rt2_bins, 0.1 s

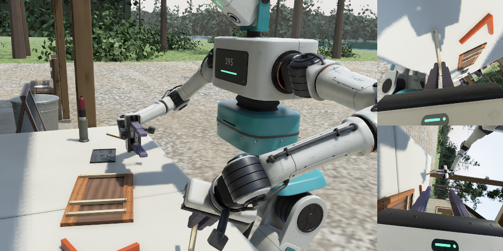R 400 -70 912, 0 100 0, 1 0 100, 56. L 385 331 859, 0 -72 -69, 91 -29 30, 10. Base. Camera 656 948 1257, -36 -90 -26, -93 37 2

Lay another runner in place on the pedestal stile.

0 128 128 128 128 128 128 144 128 110 131 118 116 119 255 128 128 128
